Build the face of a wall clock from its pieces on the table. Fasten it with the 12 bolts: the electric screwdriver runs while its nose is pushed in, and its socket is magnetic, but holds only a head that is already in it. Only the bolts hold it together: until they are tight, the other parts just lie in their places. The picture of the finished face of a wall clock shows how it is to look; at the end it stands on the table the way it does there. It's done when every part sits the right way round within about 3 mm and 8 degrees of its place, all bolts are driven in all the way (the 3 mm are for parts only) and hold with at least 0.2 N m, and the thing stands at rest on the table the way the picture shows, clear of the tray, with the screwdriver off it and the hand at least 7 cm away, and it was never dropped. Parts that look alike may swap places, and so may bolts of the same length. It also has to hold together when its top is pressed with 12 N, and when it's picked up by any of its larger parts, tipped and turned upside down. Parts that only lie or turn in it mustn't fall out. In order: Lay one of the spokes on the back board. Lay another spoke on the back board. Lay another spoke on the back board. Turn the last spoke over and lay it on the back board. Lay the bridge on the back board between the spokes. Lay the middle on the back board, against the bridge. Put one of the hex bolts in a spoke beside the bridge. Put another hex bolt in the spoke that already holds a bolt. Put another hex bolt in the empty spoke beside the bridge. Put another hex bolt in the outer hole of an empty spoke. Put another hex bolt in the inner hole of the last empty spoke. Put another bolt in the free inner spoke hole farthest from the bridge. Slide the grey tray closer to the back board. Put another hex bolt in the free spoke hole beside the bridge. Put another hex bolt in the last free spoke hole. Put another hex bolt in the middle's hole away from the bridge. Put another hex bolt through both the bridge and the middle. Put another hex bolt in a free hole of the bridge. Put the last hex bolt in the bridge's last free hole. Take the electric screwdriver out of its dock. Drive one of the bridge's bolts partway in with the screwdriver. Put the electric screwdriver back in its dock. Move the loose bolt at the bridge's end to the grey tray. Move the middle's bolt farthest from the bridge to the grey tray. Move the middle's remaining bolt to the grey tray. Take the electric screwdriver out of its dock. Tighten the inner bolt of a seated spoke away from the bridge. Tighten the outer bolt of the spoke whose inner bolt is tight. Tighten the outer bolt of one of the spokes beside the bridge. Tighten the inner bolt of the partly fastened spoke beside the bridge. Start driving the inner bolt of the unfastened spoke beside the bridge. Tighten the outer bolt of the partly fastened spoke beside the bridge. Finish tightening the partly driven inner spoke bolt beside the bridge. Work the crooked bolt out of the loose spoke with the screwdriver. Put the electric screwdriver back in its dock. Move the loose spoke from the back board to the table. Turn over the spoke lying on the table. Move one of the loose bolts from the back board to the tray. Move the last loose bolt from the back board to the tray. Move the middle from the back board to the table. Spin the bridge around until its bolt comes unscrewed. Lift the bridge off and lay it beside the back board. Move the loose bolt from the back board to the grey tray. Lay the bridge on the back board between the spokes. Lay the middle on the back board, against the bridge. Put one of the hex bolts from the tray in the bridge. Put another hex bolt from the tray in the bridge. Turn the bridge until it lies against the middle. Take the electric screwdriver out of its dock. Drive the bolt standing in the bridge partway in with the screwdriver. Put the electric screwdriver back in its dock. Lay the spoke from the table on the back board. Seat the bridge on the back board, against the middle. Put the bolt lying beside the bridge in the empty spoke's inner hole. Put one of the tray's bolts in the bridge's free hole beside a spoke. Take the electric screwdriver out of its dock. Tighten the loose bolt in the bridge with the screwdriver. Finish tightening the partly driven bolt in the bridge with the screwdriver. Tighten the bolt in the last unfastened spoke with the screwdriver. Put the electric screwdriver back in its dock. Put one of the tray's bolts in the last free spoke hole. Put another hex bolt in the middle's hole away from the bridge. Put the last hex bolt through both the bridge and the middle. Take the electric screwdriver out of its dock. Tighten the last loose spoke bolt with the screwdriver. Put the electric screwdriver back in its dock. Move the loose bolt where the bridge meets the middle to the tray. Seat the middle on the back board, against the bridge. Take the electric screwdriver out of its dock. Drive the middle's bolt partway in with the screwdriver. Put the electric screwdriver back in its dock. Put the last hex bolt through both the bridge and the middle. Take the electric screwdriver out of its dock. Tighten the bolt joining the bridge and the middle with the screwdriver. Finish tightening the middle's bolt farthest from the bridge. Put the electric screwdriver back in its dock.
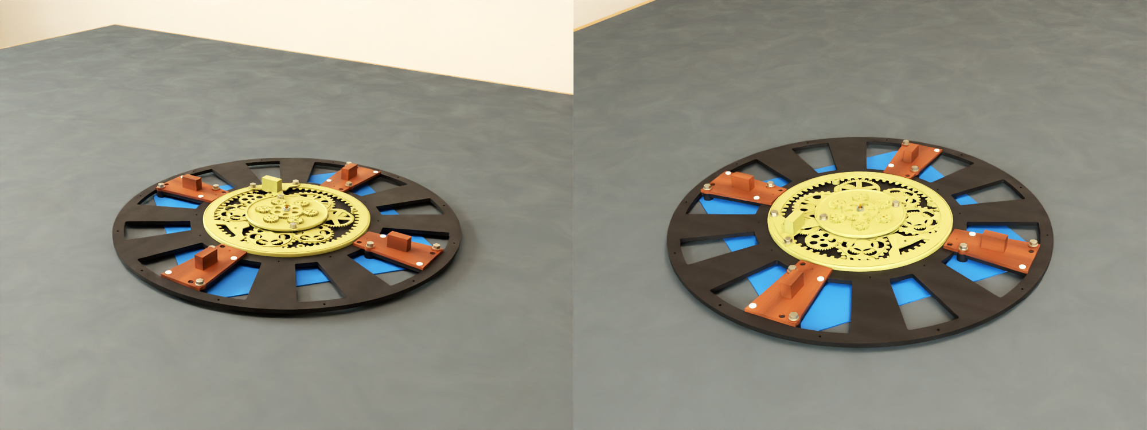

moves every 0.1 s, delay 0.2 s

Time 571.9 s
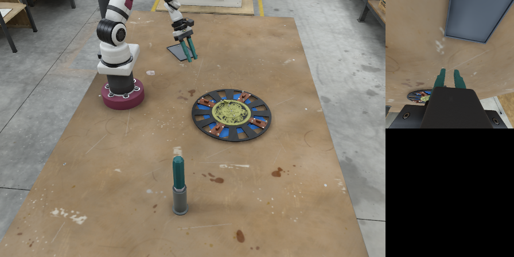C543 R503688567536588469578490562021

R479500555512504511497
R480499555512504511509
R479499555512504511500
R479501552512504511497
